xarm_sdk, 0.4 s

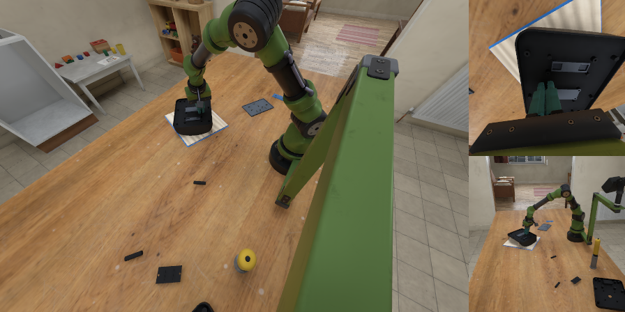R 446 -8 79, 20 -15 -97, 61 79 1, 6. Camera 16 436 537, 29 -51 -81, -87 -49 0
arm.set_servo_cartesian([446.2, -8.2, 78.9, 179.7, 14.4, 142.4])
arm.set_gripper_position(54)

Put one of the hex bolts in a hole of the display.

arm.set_servo_cartesian([446.2, -8.2, 76.8, 179.6, 14.4, 142.4])
arm.set_gripper_position(0)
